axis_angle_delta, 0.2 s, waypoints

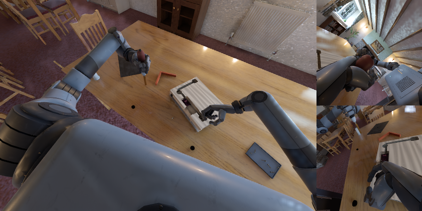R 370 -147 119, -80 26 -55, 51 78 -37, 4, tips 18 32 107, 25 61 109, 6 44 75, -13 41 66. L 407 213 308, -91 -42 1, -42 91 -1, 0, tips 38 -58 105, 24 -37 71, 6 -35 70, -12 -31 65. Base. Head 21 62. Camera 111 23 648, 43 17 -88, 36 -93 0

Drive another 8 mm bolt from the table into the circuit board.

right position: 0.0 2.0 0.1; rotation: -0.03 -0.32 0.95 15.6; gripper: 0.3; thumb: 0.0 0.1 0.0; index: 0.0 0.0 0.0; middle: 0.0 0.0 -0.1; ring: 0.0 0.0 0.0
left position: 0.0 0.0 0.1; rotation: 0.39 -0.92 0.08 0.4; thumb: -0.1 -0.5 -0.2; index: 0.1 -0.8 -1.5; middle: 0.1 -0.8 -1.3; ring: -0.1 -1.0 -1.0
base: 0.0 0.0 0.0
